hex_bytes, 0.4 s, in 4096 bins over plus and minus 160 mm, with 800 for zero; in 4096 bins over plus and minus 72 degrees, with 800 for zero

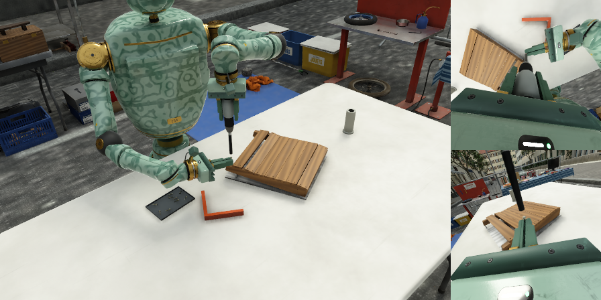R -33 753 1018, 91 11 40, 40 0 -92, 2. L -24 578 1022, 0 100 0, -99 0 11, 36. Base. Camera 893, -3 57 82, 100 6 0

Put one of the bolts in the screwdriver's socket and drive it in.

800800800800800800FFF801809863800800800C2B800800800
